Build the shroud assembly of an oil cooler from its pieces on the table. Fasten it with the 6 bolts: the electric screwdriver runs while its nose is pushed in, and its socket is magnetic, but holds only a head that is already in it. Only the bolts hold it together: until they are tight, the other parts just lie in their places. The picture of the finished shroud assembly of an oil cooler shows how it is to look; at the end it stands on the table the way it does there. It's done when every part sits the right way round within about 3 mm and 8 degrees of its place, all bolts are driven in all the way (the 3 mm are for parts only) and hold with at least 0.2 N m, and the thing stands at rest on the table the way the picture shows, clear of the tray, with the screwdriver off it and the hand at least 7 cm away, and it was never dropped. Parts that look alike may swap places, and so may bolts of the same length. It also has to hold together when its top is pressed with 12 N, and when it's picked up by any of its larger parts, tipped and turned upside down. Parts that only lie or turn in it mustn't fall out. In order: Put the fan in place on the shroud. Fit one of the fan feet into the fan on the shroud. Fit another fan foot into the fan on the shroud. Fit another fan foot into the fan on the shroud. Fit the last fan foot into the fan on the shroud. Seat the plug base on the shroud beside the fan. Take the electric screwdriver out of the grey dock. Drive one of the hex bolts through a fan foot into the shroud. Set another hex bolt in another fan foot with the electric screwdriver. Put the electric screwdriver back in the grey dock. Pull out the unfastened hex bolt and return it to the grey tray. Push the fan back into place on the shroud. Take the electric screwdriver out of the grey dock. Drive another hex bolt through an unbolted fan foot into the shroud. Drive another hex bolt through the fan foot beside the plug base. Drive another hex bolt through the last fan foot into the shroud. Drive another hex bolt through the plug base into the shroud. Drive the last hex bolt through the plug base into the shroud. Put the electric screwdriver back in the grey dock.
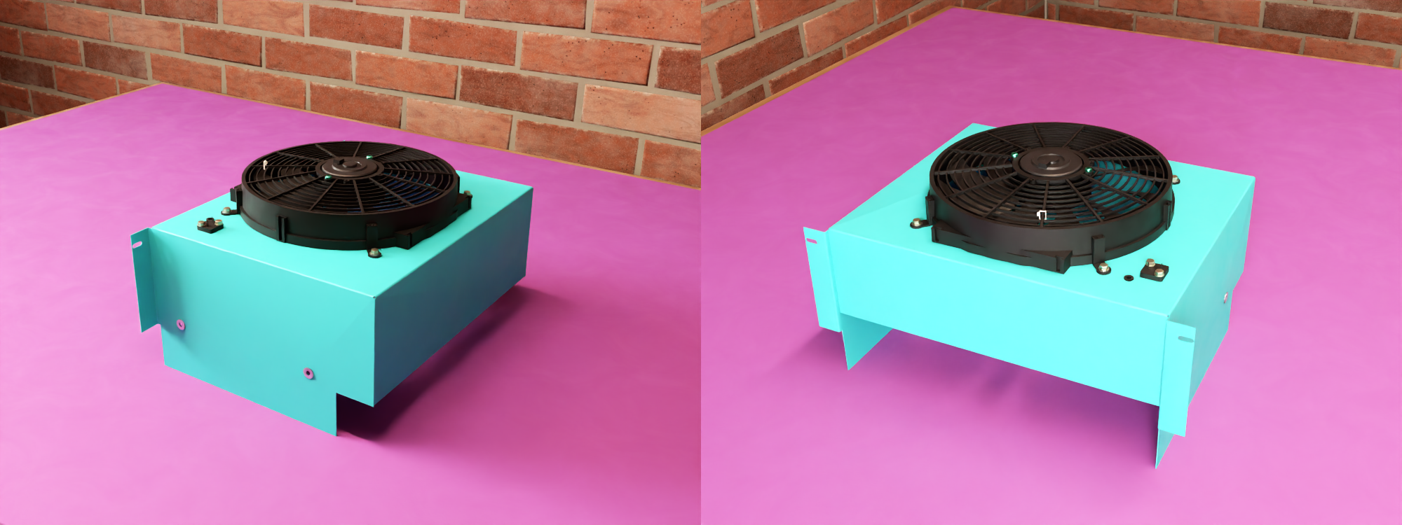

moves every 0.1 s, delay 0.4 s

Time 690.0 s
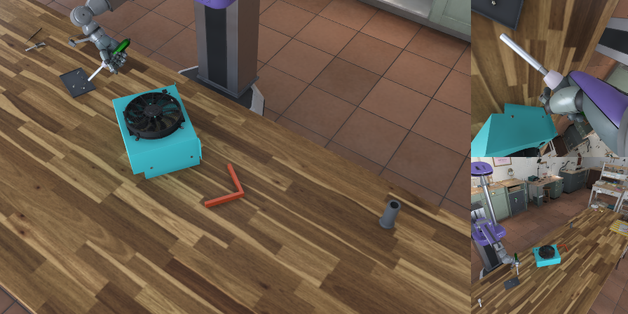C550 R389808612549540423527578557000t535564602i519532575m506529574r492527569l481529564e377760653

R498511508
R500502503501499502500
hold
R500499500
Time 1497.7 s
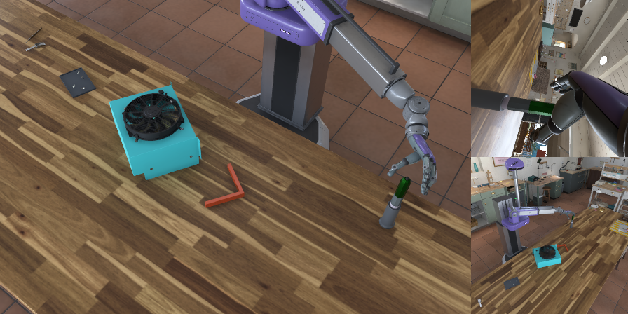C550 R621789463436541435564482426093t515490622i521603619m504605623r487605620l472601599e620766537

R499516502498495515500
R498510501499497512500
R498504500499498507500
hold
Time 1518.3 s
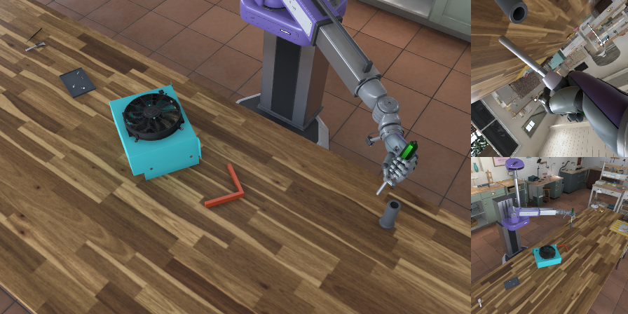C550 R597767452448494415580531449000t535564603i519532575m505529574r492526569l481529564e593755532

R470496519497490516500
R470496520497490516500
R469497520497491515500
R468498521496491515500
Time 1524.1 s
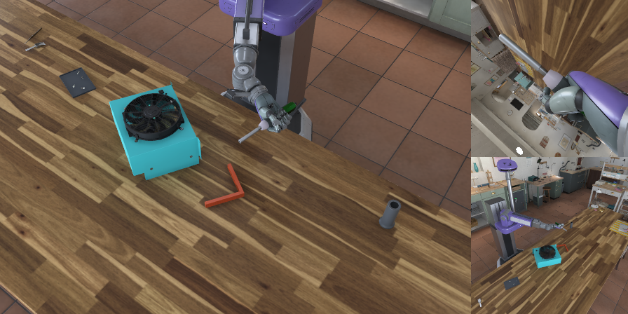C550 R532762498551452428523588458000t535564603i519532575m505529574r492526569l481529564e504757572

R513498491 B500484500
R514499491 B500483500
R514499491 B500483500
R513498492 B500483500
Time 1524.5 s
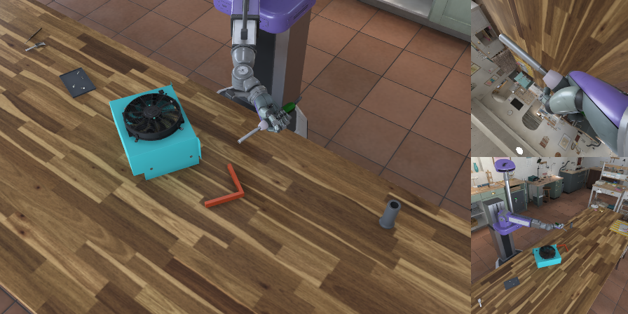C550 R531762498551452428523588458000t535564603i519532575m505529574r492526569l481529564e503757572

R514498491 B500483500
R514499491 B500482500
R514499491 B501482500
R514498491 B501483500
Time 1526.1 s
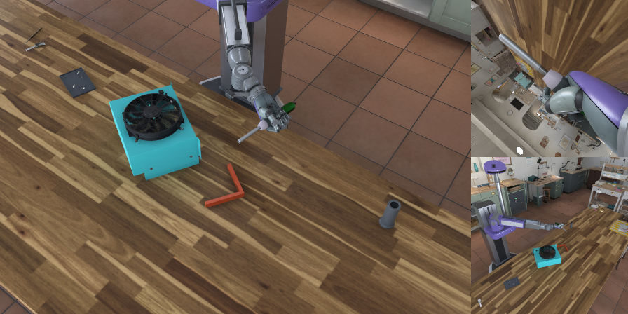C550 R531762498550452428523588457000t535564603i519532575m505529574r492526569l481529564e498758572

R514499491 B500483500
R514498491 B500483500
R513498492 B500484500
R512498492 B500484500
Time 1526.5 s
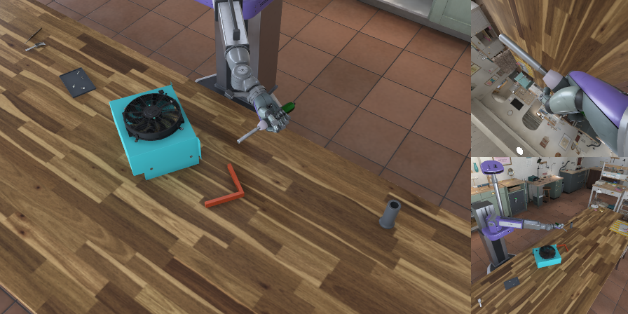C550 R531761498550452428523588458000t535564603i519532575m505529574r492526569l481529564e498758572

R513499492 B501484500
R513498492 B501484500
R512498492 B500485500
R512498492 B500486500
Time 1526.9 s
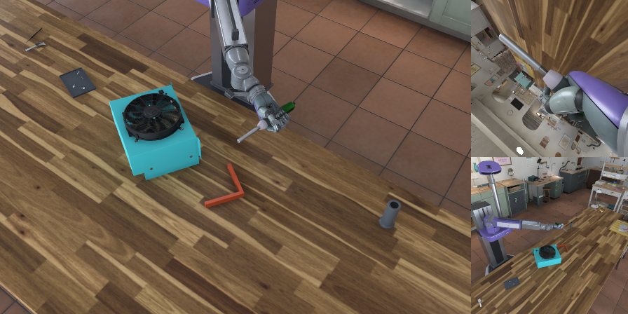C550 R531762498550452428523588458000t535564603i519532575m505529574r492526569l481529564e497758572

R512498493 B500485500
R511499493 B500485500
R511498493 B500486500
R511498493 B500487500
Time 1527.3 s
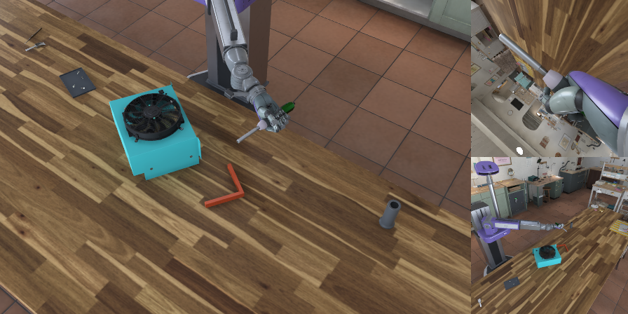C550 R531762498551452428523588458000t535564603i519532575m505529574r492526569l481529564e496758572

R511499493 B500487500
R510498494 B500487500
R510498494 B500488500
R509498495 B501489500
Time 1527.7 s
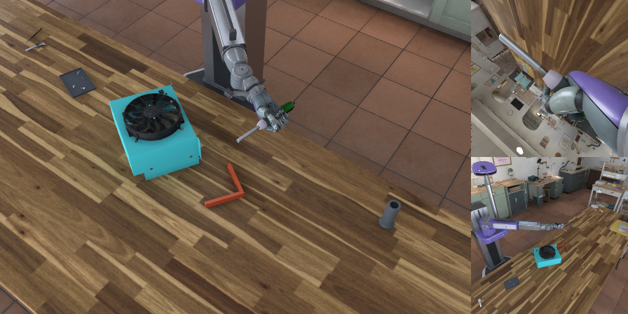C550 R531761498550452428523588458000t535564603i519532575m505529574r492526569l481529564e496758572

R509499494 B501489500
R508499494 B500489500
R508498495 B500489500
R508498496 B500490500
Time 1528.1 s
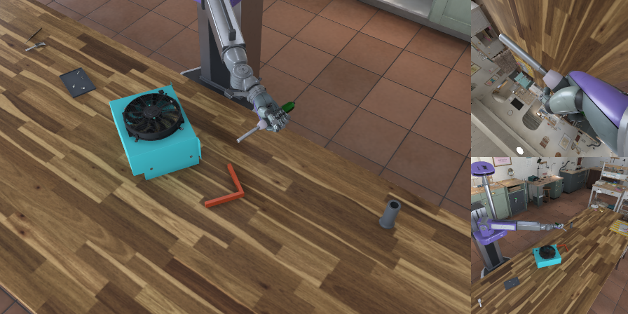C550 R531761498550452428523588458000t535564603i519532575m505529574r492526569l481529564e495758572

R507498496 B500491500
R508499496 B500491500
R507498496 B500491500
R506498497 B500492500
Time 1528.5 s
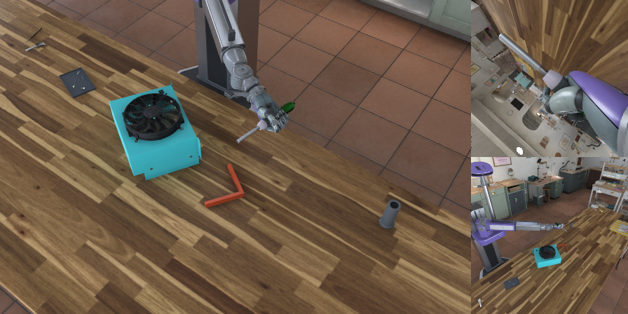C550 R530761498550452428523588458000t535564603i519532575m505529574r492526569l481529564e495758572

R505498497 B500493500
R505499497 B500494500
R504498498 B500494500
R504498498 B500494500
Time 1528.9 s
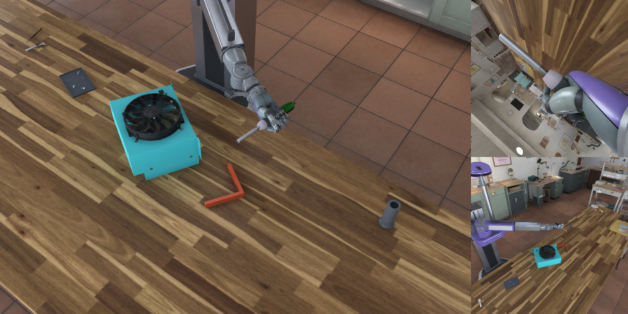C550 R530761498550452428523588458000t535564603i519532575m505529574r492526569l481529564e494758572

R504498498 B500495500
R504499498 B500496500
R503499499 B500497500
R501498500 B500497500
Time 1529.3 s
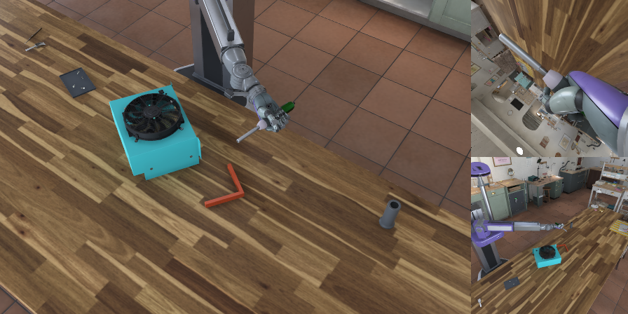C550 R530761498550452428523588458000t535564603i519532575m505529574r492526569l481529564e494758572

R501498500 B500497500
R501498500
B500499500
hold
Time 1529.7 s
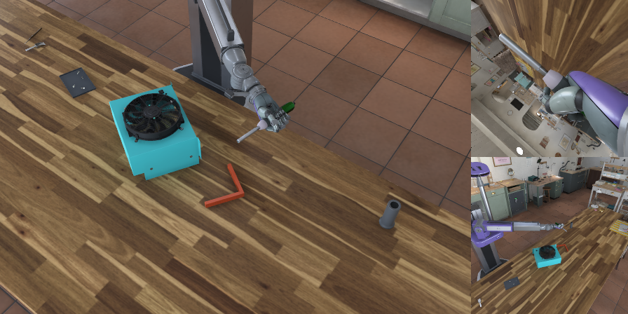C550 R531762498550452428523588458000t535564603i519532575m505529574r492526569l481529564e494758572

R500498501
Rl502501494
hold
hold
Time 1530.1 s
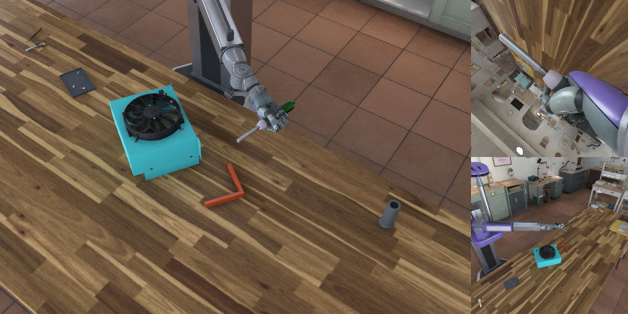C550 R530762498550452428523588458000t535564603i519532575m505529574r492526569l481529564e494758572

Rl502501493
hold
hold
hold
hold
hold
R500498501500500500500
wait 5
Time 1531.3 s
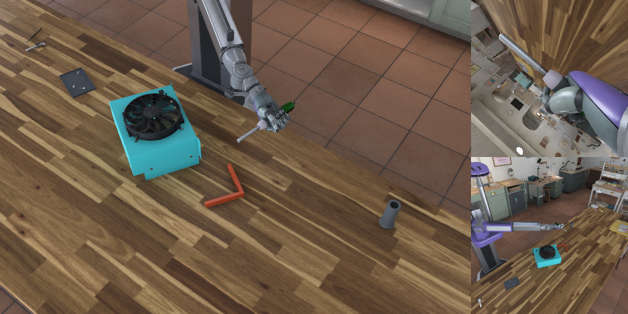C550 R531761498550452428523587457000t535564603i519532575m505529574r492526569l481529564e494758572

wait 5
R499499502
R495498504499498503500
R489497507498496506500
R483495510497494509500
R479494513496493512500
R478493514496494514500
R479494513497494515500
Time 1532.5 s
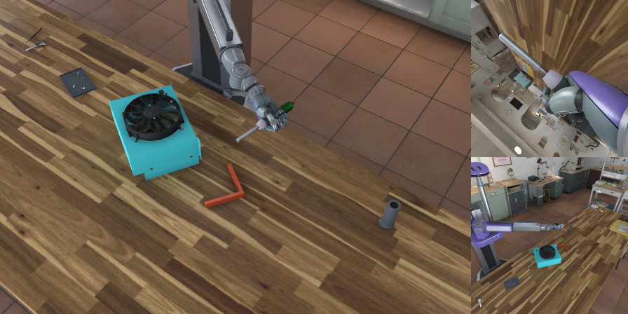C550 R529761500554453431521588457000t535564603i519532575m505529574r492526569l481529564e491758573

R483494511498495513500
R486496508499497510500l502500493
R492497505499498506500
R497497503
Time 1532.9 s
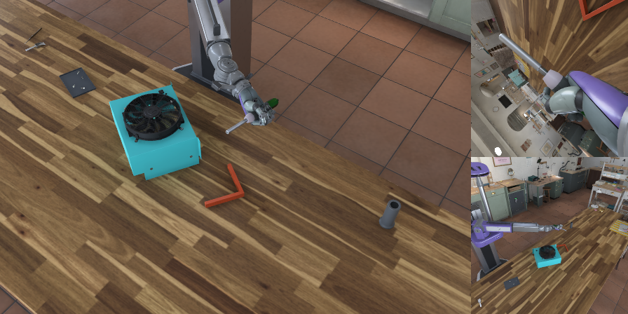C550 R521760505568461438509588453000t535564603i519532575m505529574r492526569l481529564e481753576

hold
hold
hold
hold
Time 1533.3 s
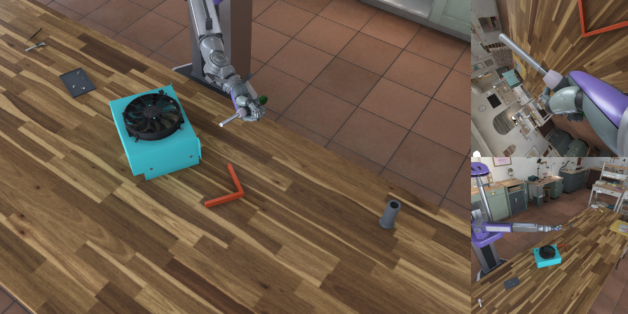C550 R517760507574466441502588452000t535564603i519532575m505529574r492526569l481529564e477751577

hold
hold
hold
hold
hold
hold
Rl502501493
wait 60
R492498503502501498500
R481498505504503495500
R467497508507506491500
R458496511509508488500
R452496512509509486500
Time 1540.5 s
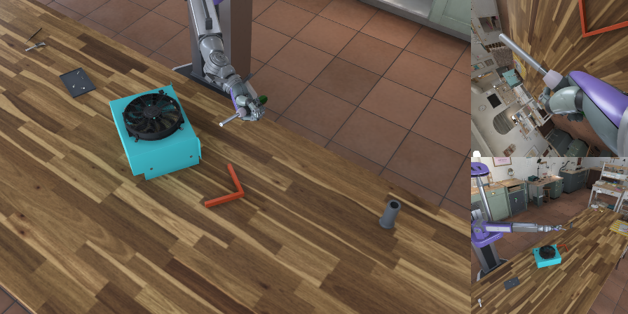C550 R517760507573466441502588452000t535564603i519532575m505529574r492526569l481529564e476751577

R451495512509509485500
R450496512510509485500
R451496512510508485500
R451496512509508485500
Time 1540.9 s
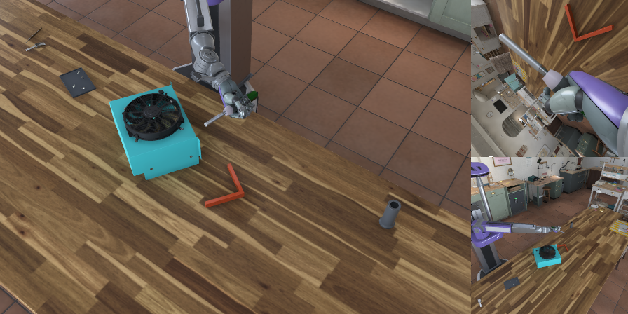C550 R502759510562463431512591461000t535564603i519532575m505529574r492526569l481529564e465750584

R450496512509509485500
R451497512509509485500
R453497512508509484500
R452497512508509484500
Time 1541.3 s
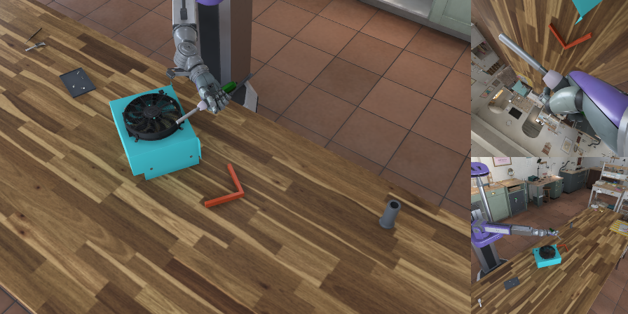C550 R481758515544461419528591471000t535564603i519532575m505529574r492526569l481529564e450749591

R452497511508509484500
R452497511508509484500
R453497511508509484500
R453497511508509484500
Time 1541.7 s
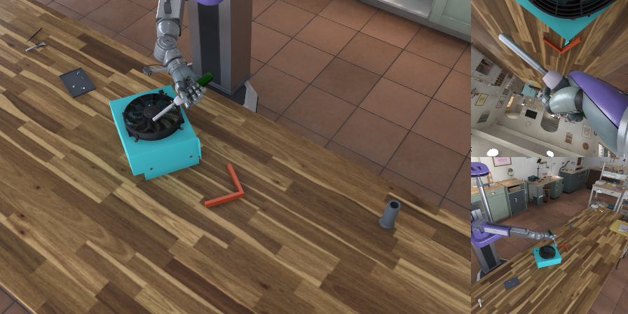C550 R460757519524463410546586477000t535564603i519532575m505529574r492526569l481529564e437748598

R454498510507509484500
R455499510507509483500
R457500511507509483500
R459500511507508483500
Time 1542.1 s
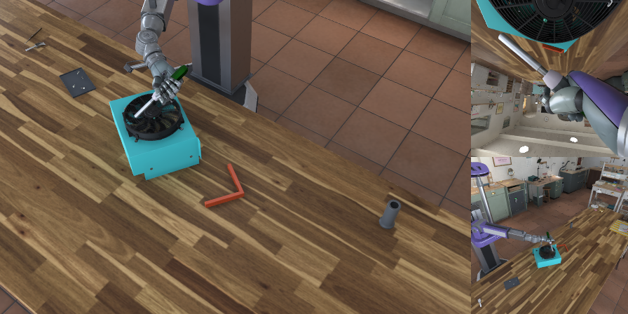C550 R439757524505470405562576479000t535564603i519532575m505529574r492526569l481529564e424747603

R463500510506508483500
R466501509506508483500
R468502509506508482500
R471503508505507482500
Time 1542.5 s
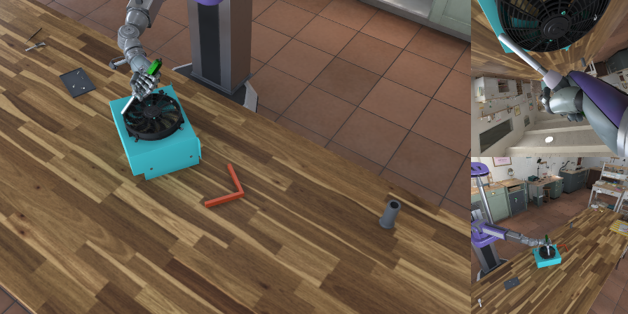C550 R420758528487481403576560477000t535564603i519532575m505529574r492526569l481529564e412746608

R474503507505507482500
R477503506505507482500
R479503506505507482500
R483504506505506481500
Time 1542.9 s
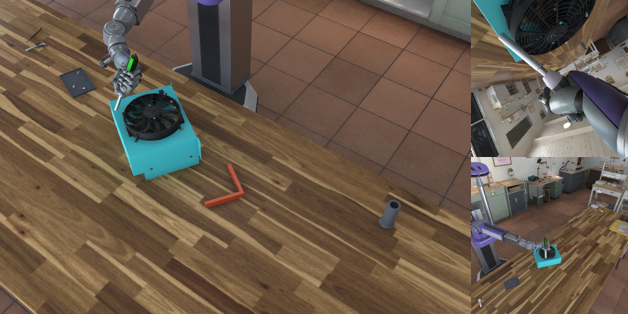C550 R405760531473494404587541473000t535564603i519532575m505529574r492526569l481529564e403747611

R486504505504506481500
R489503504504505484500
R494502503503504487500
R498501502502503492500
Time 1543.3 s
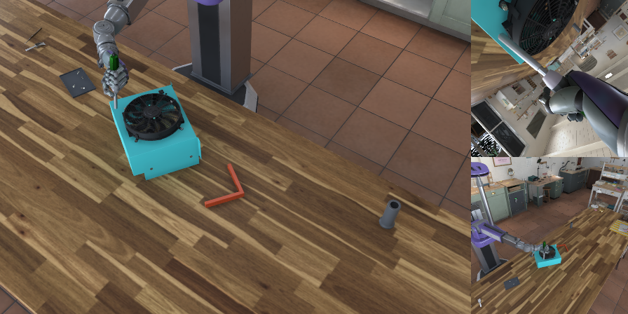C550 R395762533464508407592519466000t535564603i519532575m505529574r492526569l481529564e397748613

R499500502501501496500
hold
hold
hold
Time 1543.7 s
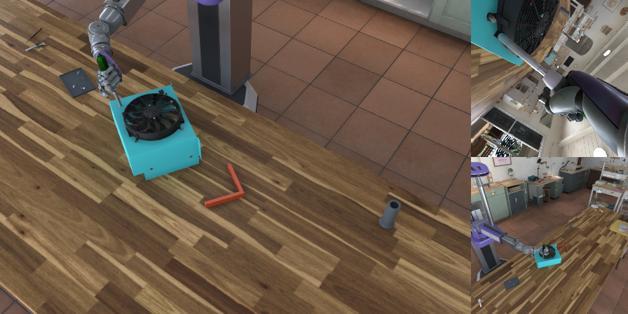C550 R392765534461520410592501461000t535564603i519532575m505529574r492526569l481529564e395749613

hold
hold
hold
hold
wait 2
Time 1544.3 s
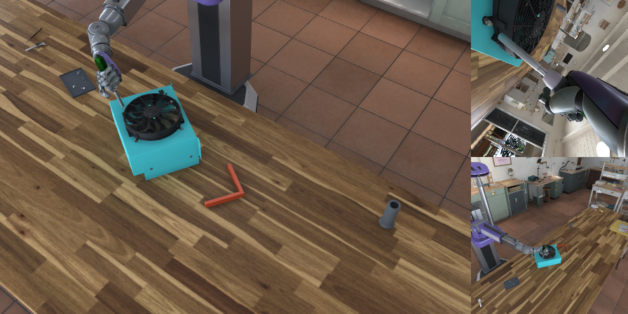C550 R392765534461521410592499460000t535564603i519532575m505529574r492526569l481529564e395749613

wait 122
R500499503500501500500
R500501506500503500500
R500503509500504500500
R500503509499504499500
R500503506
R500502504500501500500
R500501502
R500500502
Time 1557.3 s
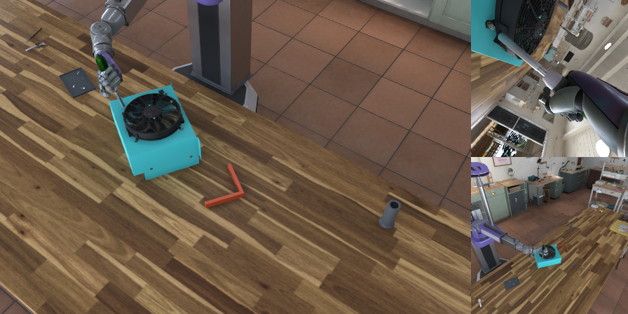C550 R391766536458521412590499457000t535564603i519532575m505529574r492526569l481529564e397751616

hold
hold
hold
hold
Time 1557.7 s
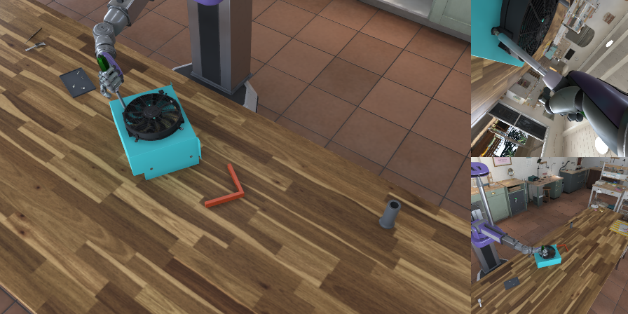C550 R392768537456520412589499455000t535564603i519532575m505529574r492526569l481529564e398752616

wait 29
Rl502502493
hold
hold
Rl502501493
hold
hold
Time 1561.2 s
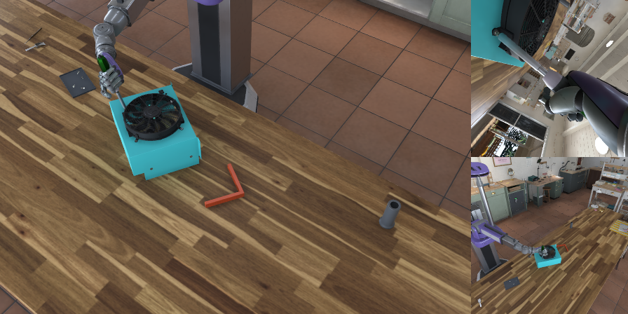C550 R391768537456520412589499455000t535564603i519532575m505529574r492526569l481529564e398752616

hold
hold
Rl502500493
hold
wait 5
